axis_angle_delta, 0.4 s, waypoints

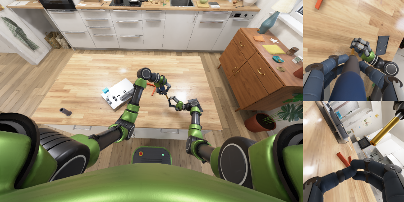R 576 -132 87, 53 85 1, 34 -23 91, 0, tips 0 -4 128, 12 4 131, -12 3 131. L 556 -81 243, 0 -36 -93, 15 -92 36, 19, tips 0 17 144, 12 -18 146, -12 -20 147. Base. Camera 101 1 876, 50 2 -87, 4 -100 0

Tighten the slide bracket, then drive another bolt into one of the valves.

right position: 0.0 0.0 0.0; thumb: 0.0 0.3 -0.2; index: 0.0 -0.3 -0.2; middle: 0.0 -0.3 -0.2
left position: 0.4 0.1 -0.2; rotation: -0.16 -0.47 -0.87 2.6; gripper: 0.4; thumb: 0.0 -2.8 -1.5; index: 0.0 2.3 -0.9; middle: 0.0 2.7 -1.1
base: 0.0 0.0 0.0
